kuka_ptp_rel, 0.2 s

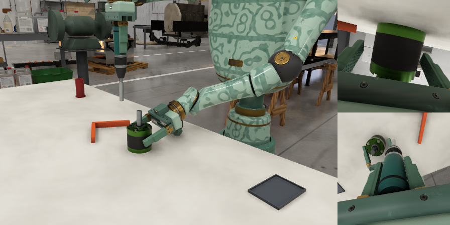R joints 85 20 -74 73 119 -122 106, 559 -122 285, 1 0 -100, -24 -97 0, 35. L joints 41 1 -83 57 -26 -57 -63, 557 -42 41, 91 -17 -37, 18 98 0, 98. Torso joints 381. Base. Camera 1001 544 367, -65 -68 -33, -73 69 3

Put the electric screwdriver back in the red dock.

R: PTP_REL {A1 -0.91, A2 7.49, A3 0.40, A4 6.14, A5 1.05, A6 -0.05, A7 -1.31}
R: GRIP(0.0)
L: PTP_REL {A1 -0.64, A2 1.09, A3 0.36, A4 2.71, A5 0.71, A6 -1.38, A7 -0.97}
